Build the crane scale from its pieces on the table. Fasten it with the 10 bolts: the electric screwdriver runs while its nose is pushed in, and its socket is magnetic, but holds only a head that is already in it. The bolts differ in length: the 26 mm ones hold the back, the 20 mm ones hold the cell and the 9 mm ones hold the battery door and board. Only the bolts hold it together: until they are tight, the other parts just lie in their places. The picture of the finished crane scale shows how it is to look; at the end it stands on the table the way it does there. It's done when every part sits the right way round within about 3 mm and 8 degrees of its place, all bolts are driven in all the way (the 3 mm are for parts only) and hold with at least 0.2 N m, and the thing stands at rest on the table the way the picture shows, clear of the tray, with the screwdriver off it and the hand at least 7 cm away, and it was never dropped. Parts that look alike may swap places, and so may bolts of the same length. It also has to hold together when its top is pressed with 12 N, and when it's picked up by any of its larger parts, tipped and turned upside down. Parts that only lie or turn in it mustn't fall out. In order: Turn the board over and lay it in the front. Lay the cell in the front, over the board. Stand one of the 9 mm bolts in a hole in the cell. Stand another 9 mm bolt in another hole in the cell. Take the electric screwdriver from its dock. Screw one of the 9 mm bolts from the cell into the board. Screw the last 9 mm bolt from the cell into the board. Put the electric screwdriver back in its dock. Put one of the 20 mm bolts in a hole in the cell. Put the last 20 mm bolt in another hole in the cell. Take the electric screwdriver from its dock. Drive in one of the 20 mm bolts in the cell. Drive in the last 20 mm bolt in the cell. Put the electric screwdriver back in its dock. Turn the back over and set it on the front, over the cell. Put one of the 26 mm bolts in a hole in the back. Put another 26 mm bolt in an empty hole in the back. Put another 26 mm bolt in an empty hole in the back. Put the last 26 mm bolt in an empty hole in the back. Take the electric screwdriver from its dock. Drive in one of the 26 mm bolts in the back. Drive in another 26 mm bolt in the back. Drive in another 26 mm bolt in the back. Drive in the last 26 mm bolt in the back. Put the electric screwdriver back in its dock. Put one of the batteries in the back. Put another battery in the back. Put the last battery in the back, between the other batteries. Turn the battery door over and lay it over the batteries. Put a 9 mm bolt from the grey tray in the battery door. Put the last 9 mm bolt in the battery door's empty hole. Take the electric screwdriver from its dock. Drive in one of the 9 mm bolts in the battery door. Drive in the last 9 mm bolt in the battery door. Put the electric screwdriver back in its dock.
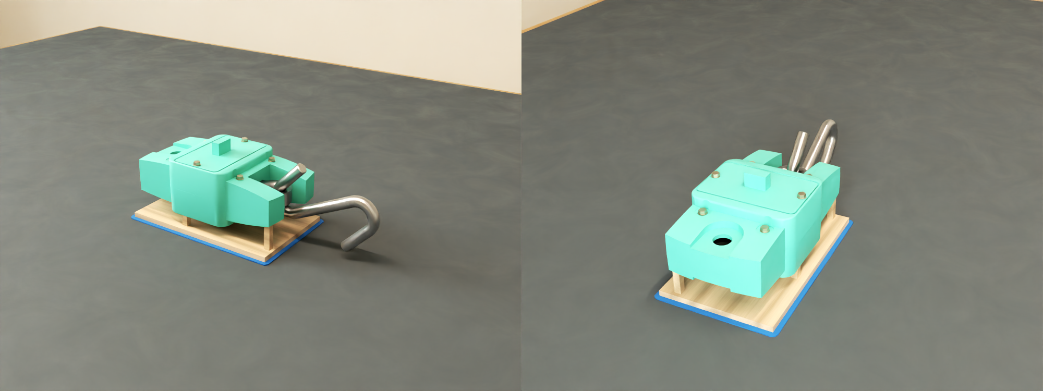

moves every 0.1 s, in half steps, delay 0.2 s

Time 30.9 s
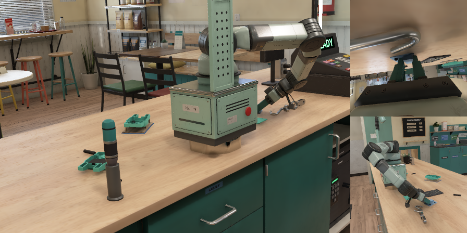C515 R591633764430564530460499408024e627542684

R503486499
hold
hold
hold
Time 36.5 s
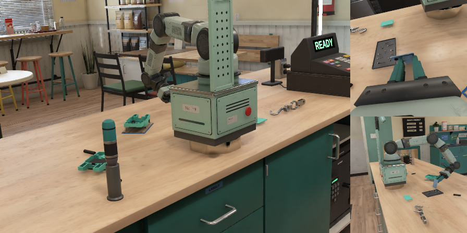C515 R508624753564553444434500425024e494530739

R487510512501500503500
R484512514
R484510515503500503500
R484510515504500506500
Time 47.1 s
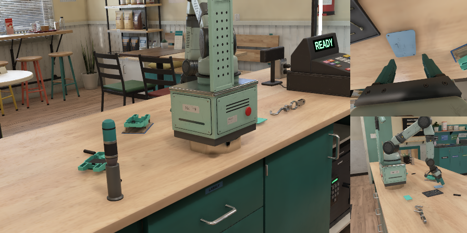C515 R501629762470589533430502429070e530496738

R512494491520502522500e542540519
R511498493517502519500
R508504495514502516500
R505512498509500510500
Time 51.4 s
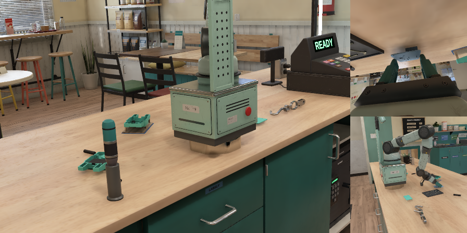C515 R506632760448565555428500431058e546515747

R500484500
R499490502
hold
R500500500
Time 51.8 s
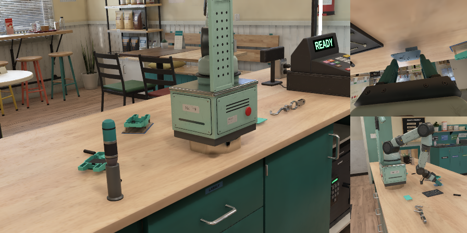C515 R506628759448565555428500431058e545511746

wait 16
R500498500
R498490499
R490482498499498497500
R470472500498492495500
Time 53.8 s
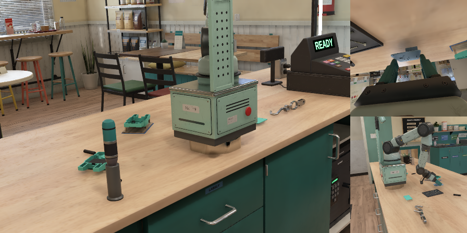C515 R506628759448565555428500431058e545511746

R446466502498486495500
R427470497496482494500
R412474491496478492500
R407478481496474492500
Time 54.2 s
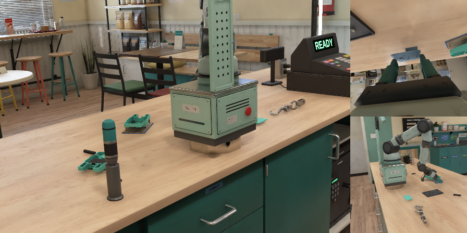C515 R500623759447568551431501427058e540503743

R408482471496474492500
R411486459496474494500
R413488447496472494500
R419490435497472497500
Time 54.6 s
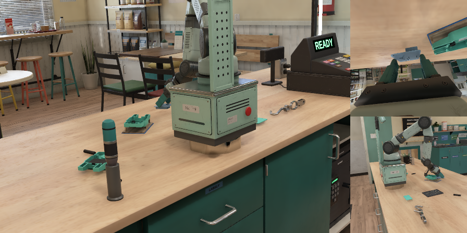C515 R483618756443571541444502417058e527495737

R430492430497474497500
R442496426496474499500
R452502427498476499500
R464510436498480499500
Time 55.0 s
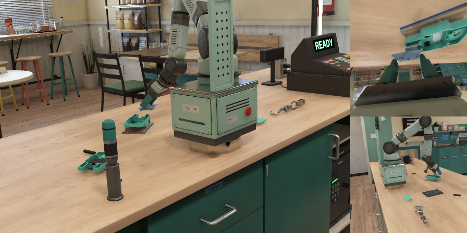C515 R463616742439575525464502407058e515492733

R474516448498484499500
R484526467
R492530487499496502500
R499524497
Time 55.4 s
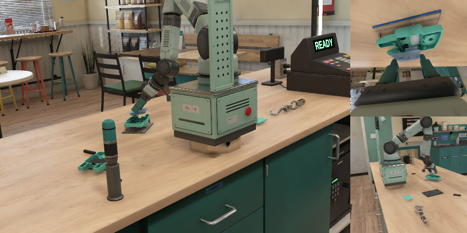C515 R455618728436576515478501402058e507494731

R502516501
hold
R500502500
hold
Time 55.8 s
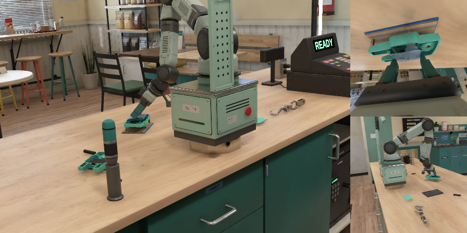C515 R454623726435575513480500402058e505499733

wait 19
R498500499
R498502499
R497502501
R497502501
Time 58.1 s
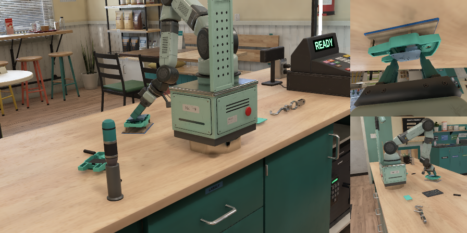C515 R454623726435575513480500402058e504500733

R498504499
R498504499
R500504500
R500504500
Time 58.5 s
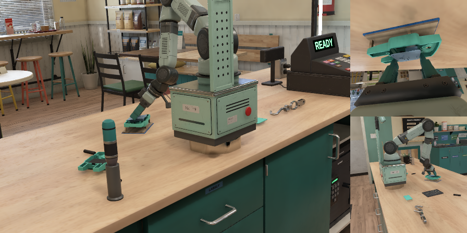C515 R453624726435575513480500402058e504500733

R502504501
R501504503
R499504502
R500504500
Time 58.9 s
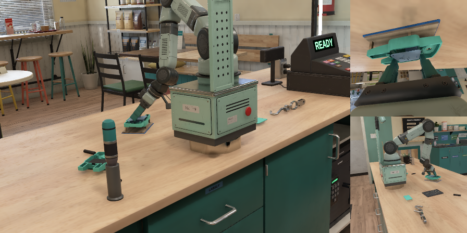C515 R453625727435575513480500402058e503501734

R501504498
R500504500
R500504500
R500504500
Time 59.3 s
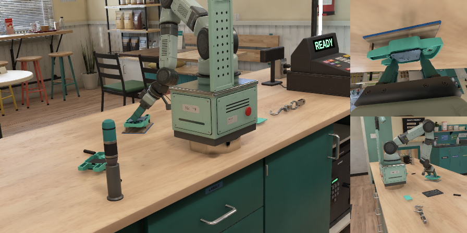C515 R453626727435575513480500402058e503502734

R500504500
R500504500
R500500500
hold
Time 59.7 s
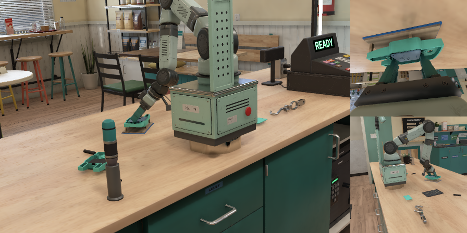C515 R453626727435575513480500402058e503503735

hold
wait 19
R498502499
R498504499
R500500500
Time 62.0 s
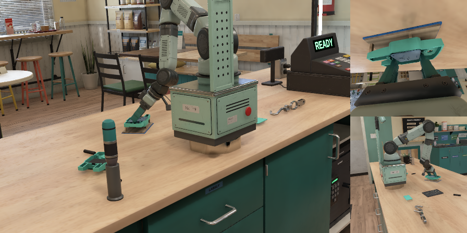C515 R453626727435575513480500402058e503503735

hold
hold
hold
hold
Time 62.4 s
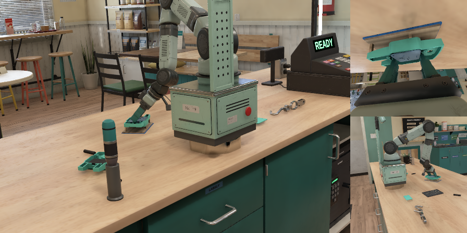C515 R453626727435575513480500402058e503503735

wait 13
R498500499
R499498497
hold
R500500500
R499504502
hold
R500504500
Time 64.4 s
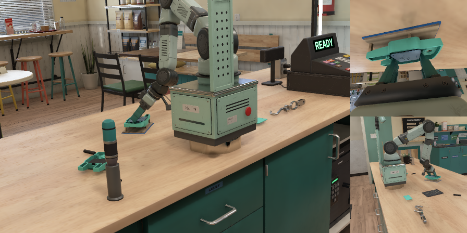C515 R453626726435575513480500402058e503503734

R500504500
R500500500
hold
hold
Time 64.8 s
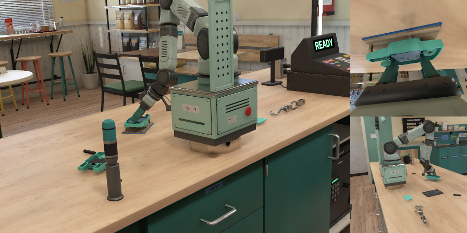C515 R453627726435575513480500402058e503504735

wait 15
R500498500
R500498500501500498515
R500500500501500498504
R500500500
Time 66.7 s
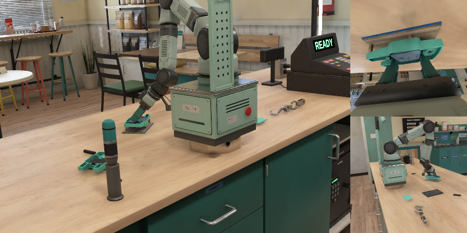C515 R453626727435575513480500402058e503503735

hold
hold
hold
hold
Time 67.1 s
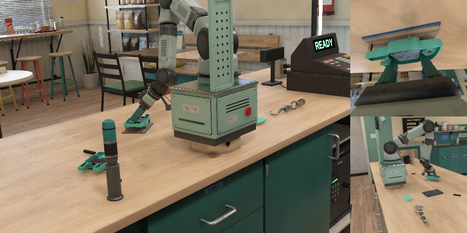C515 R453626726436576513480500402061e502503734

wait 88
R501496503
R499488502
R505472508500502500500
R514458516499506497500
R530458534498512495460
R554464556496518492460
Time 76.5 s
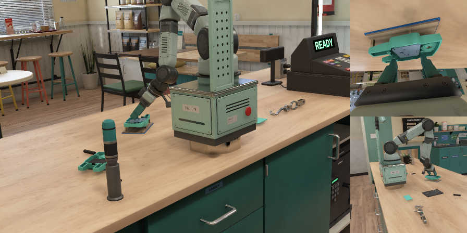C515 R454622727436576514479500402062e504499733

R570474570497524490460
R581480576497528490467
R586484574497528490500
R591488567497526490500
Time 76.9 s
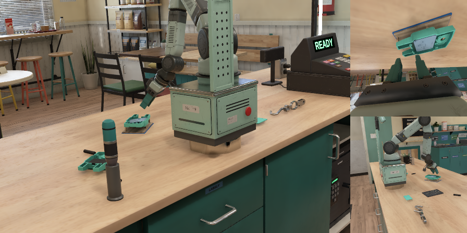C515 R466615740444580521465500406030e514489730

R594492564498526493500
R601498562498528493500
R599500555498528493500
R599502549500528494500
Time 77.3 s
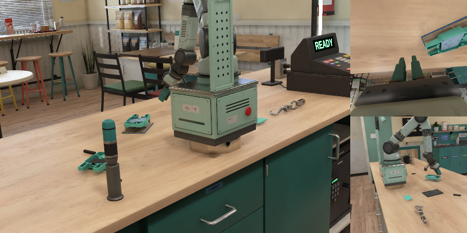C515 R486613755454583530447501415018e527484730

R601502545502526494500
R605502540502526494500
R604502536504526495500
R605500534504528495500
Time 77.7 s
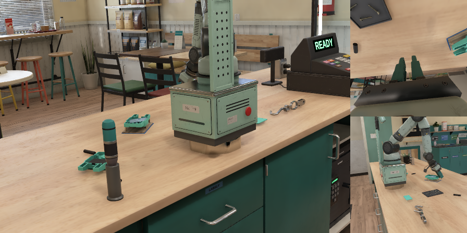C515 R508613765464585538431504428018e538483730

R604500529503528497500
R609498527505526498500
R608500520507524498500
R612502515507526498500
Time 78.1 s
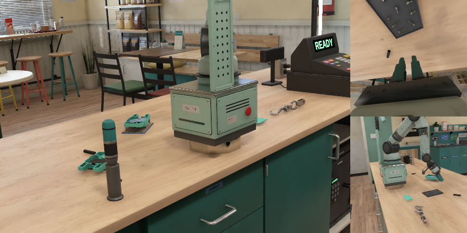C515 R531613772475585547418507443018e548483729

R611502511507526498500
R612502509507526498500
R611502504508526501500
R613502499508524501500
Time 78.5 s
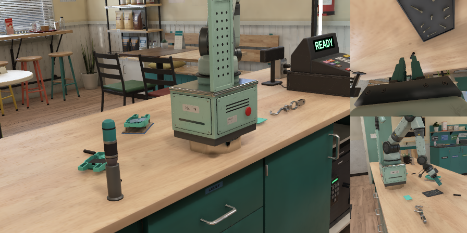C515 R555613775486582555409510460018e559485728

R613502492510524502500
R610502489510524502500
R615506482510524502500
R608510478512522502500e569524474
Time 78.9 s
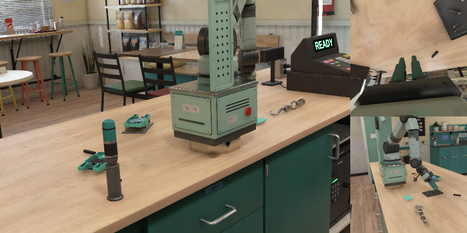C515 R575614775494579561404511476018e572487725

R603512474512522502500
R605516470512524502500
R598516470514522503500
R593520468513520505500
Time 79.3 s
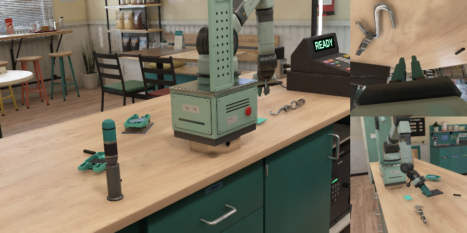C515 R599616771504574567401511494018e586492720

R581524470511516504500
R565530475510514502500
R544534480506510500500
R523538489
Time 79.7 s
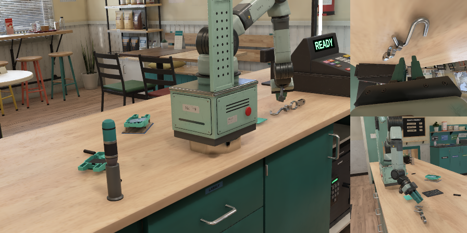C515 R621621764513567573401508511018e599500714

R510534495502502501500
R503524499
R501514498
hold
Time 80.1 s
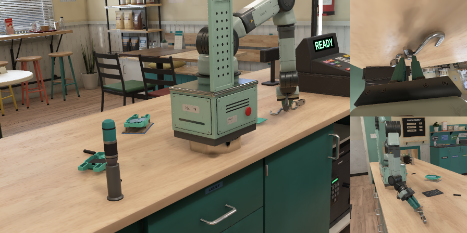C515 R626628761515565575401507514018e605509714

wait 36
R500502500
R503506499500498500500
R505512498503498499500
R506516496
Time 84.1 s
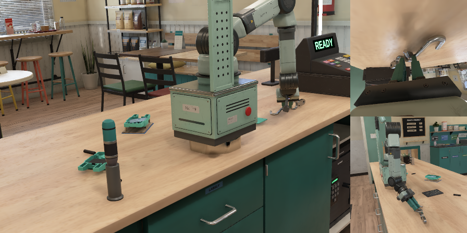C515 R626630761515565574401507515018e605511714

R503516497
R501514498
R500510500
hold
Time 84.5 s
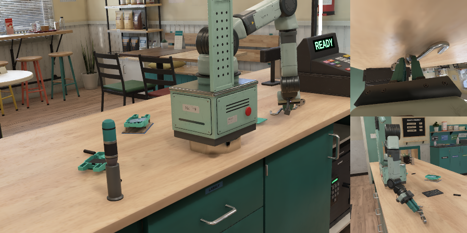C515 R627633761515564575401507514018e607514714

R500502500
R500502500500500500481
hold
hold
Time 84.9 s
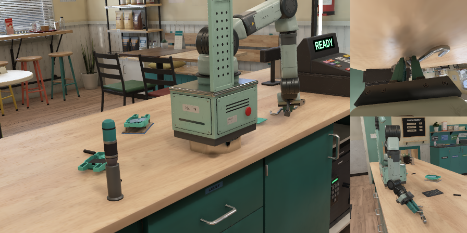C515 R627634761515564575401507514018e607515714

hold
hold
hold
hold
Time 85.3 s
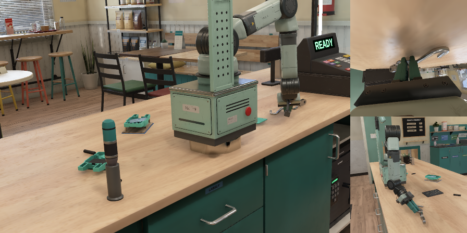C515 R627634761515564576401507513010e607515714

hold
R502500501497500501500
R502498501495500502500
R501496503492500504500
R501492503485502505500
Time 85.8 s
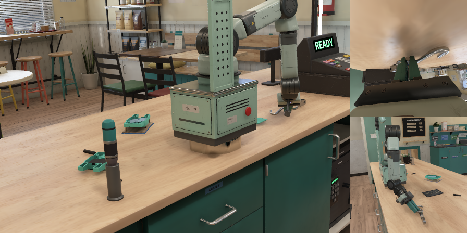C515 R627634761514565575401507513010e607515714

R501488504478502507500
R500486506473500503500
R499484508467498497500
R501484509465496491500
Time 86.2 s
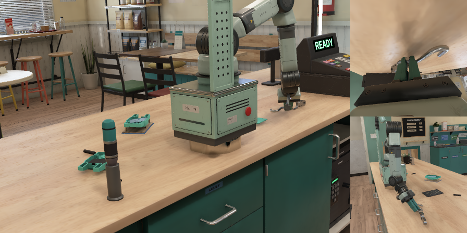C515 R627632761513574566401505513010e604510715

R501482509465496491500
R500480511463496491500
R500478511465496491500
R500480511465494490500
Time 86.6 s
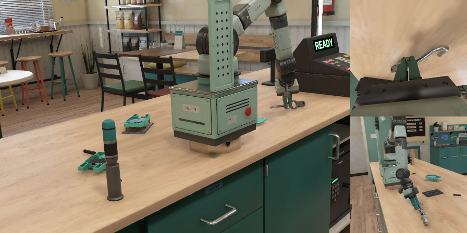C515 R627629762515587547401512509010e596501718

R500480511466492488500
R498484510467492486500
R497488509469492485500
R494492511471492481500
